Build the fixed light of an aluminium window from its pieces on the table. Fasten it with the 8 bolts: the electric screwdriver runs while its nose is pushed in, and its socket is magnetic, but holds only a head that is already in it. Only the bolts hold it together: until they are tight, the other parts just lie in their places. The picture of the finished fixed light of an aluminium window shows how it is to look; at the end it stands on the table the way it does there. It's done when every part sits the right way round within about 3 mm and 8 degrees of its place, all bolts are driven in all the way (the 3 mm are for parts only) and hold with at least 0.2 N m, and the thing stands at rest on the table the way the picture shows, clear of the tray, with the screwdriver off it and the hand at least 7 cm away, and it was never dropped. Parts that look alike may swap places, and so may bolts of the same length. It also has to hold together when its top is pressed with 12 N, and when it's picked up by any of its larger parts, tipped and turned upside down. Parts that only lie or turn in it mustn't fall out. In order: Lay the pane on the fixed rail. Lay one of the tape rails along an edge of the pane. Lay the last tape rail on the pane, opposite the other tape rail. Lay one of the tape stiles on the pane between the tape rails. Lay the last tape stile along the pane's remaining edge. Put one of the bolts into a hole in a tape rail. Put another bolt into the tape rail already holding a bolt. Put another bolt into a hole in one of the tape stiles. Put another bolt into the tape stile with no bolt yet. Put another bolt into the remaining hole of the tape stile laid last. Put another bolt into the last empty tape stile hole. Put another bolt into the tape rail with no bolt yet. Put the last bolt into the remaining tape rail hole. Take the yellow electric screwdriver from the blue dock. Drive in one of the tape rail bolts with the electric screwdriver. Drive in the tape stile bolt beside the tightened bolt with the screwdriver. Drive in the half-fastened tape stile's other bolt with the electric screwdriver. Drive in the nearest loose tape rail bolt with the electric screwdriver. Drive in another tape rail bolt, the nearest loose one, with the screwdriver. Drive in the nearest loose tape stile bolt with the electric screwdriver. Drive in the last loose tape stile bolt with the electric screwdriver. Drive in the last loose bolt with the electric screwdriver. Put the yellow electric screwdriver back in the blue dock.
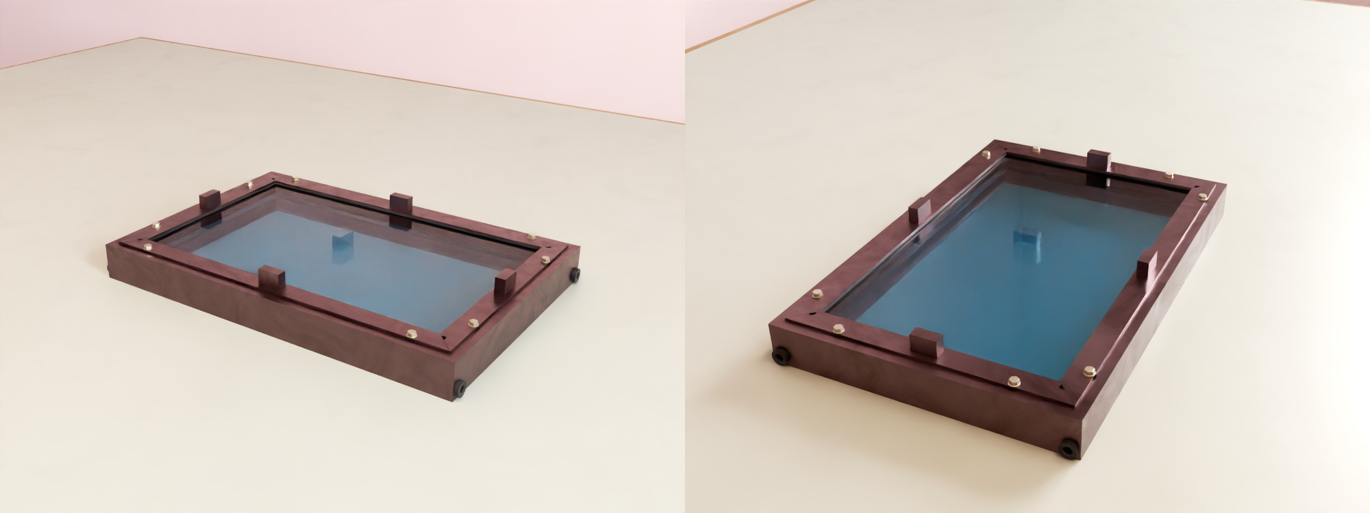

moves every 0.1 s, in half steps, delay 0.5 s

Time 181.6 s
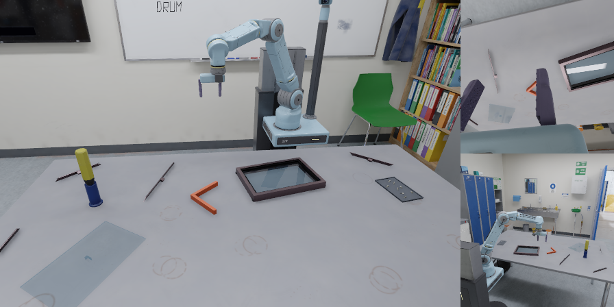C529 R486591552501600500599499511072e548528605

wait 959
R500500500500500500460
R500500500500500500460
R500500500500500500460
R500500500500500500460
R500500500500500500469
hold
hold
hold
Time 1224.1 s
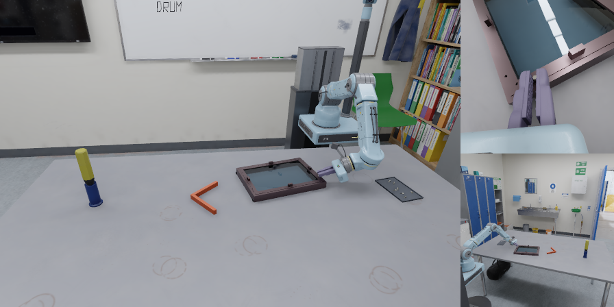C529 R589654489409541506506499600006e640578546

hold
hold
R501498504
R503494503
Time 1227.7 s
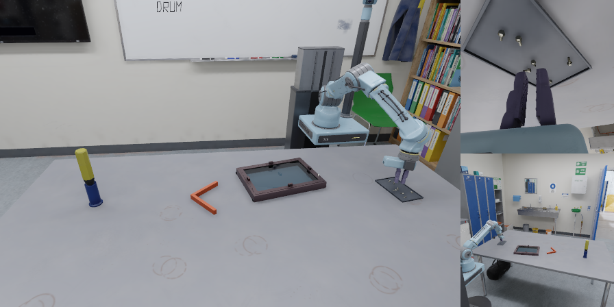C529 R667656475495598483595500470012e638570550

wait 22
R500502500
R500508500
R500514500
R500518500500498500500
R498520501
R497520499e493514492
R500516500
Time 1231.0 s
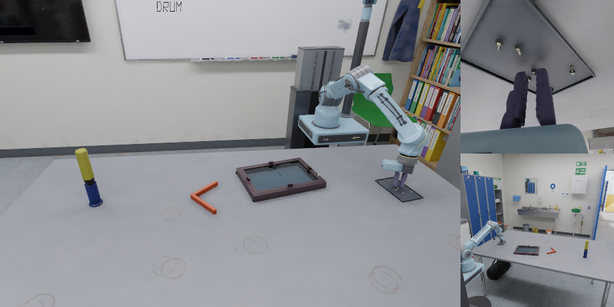C529 R667661475495598484596500471012e638573548

hold
R500502500500500500494
R500502500500500500494
R500502500502500499494
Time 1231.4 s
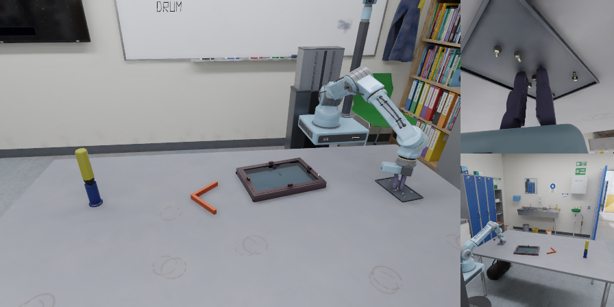C529 R667662475495598483596500471012e637574548

R500496500
R500502500500500500500
hold
hold
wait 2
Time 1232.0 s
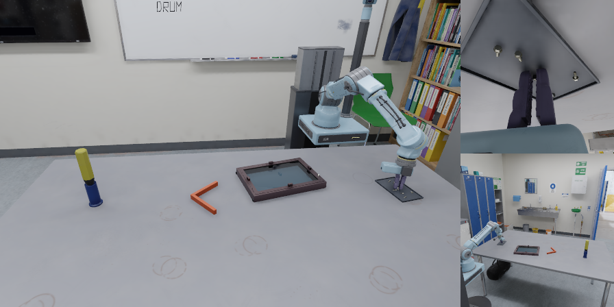C529 R667662475495599484596500471006e637574548

hold
hold
hold
hold
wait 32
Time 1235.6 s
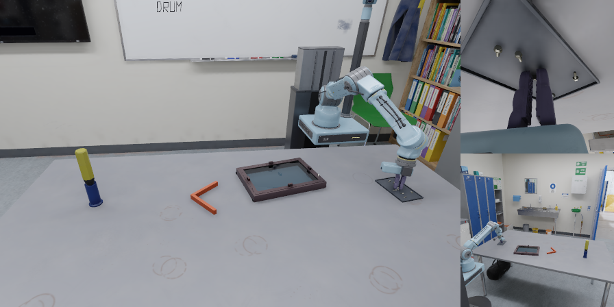C529 R667662475495599484596500471006e637574548

hold
hold
hold
hold
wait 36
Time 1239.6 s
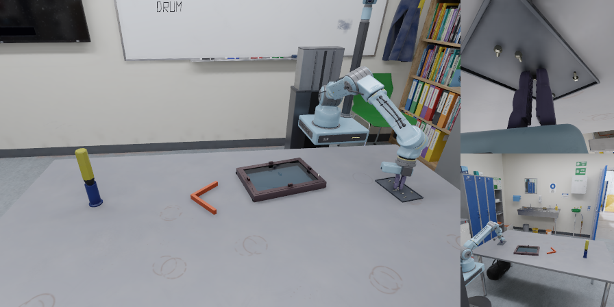C529 R667662475495599484596500471006e637574548

hold
hold
hold
hold
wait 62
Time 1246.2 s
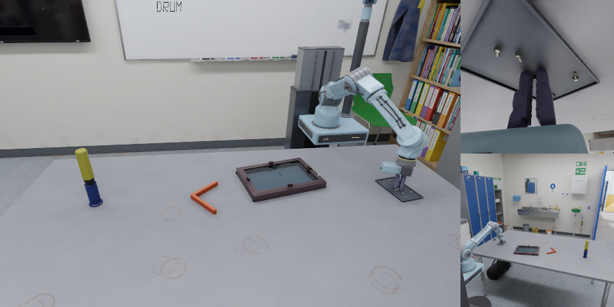C529 R667662475495599484596500471006e637574548

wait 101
R498498501500498500500
R494490502501496502500
R478482510505490509500
R457478521513480518500
R435480531519470527500
R421484539526462533500
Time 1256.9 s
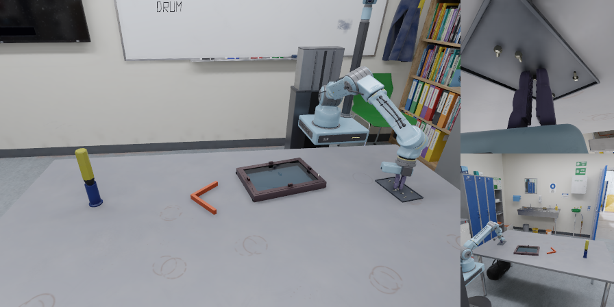C529 R666662475495599484596500472006e637574548

R413486542531458535500
R411486541534458534500
R408486544538458532500e494492507
R408488546542458531500
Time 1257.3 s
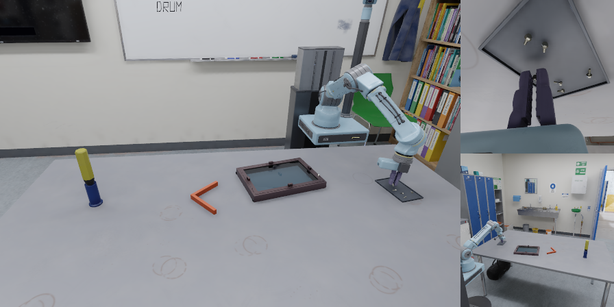C529 R658658479485598491598514486006e637570550

R410490543543460528500
R417488540542464527500
R417486540543468524500
R413486542547468523500
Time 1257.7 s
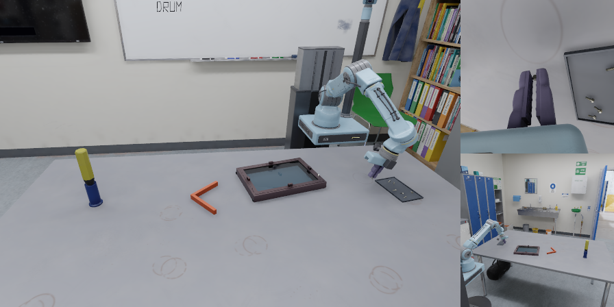C529 R639655488462592506590536523006e636566552

R410484543550468524500
R412484544554470522500e497504497
R413486542555474520500
R413488540554476518500
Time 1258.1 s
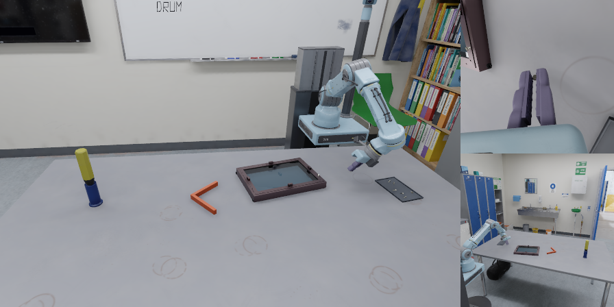C529 R620653498441579520572539558006e636565553

R426488535549480516500
R446490527537488512500
R468494517523492508500
R488498507
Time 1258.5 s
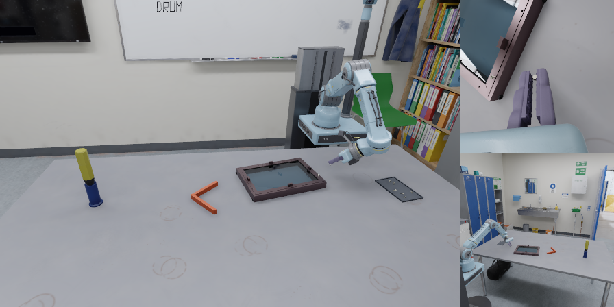C529 R601649507425558532551520584006e635566552

hold
R500500500500500500500
R500500500
hold
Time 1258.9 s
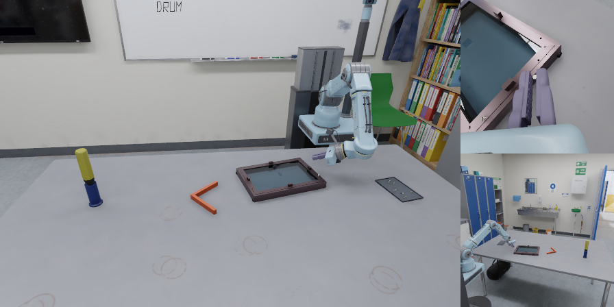C529 R588647513416541537540498592006e635568551

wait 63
R496502501
R489504504
R478508510
R471512513
R471514513
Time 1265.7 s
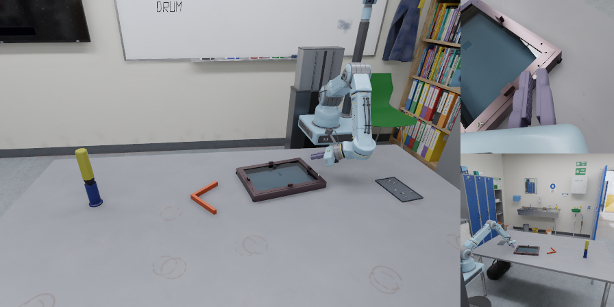C529 R588647513416540537540498592006e636568551

R476516511
R488514507
R494510502
R498506501
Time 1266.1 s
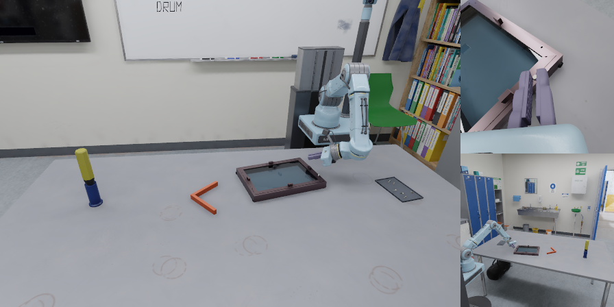C529 R584649515416540537540498592006e633568551

R500506500
R500506500
R502506499e491504499
hold
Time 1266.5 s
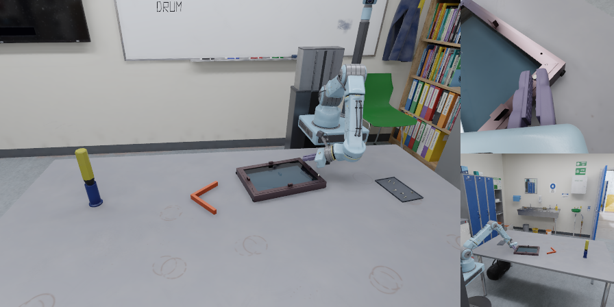C529 R580652517416540537540498592006e631569551

hold
R500500500
hold
hold
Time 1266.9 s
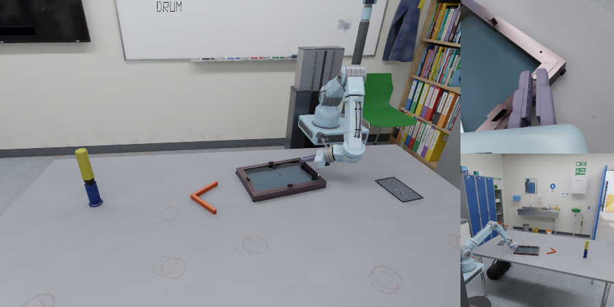C529 R580653517416540537540498592006e630570551

hold
hold
hold
hold
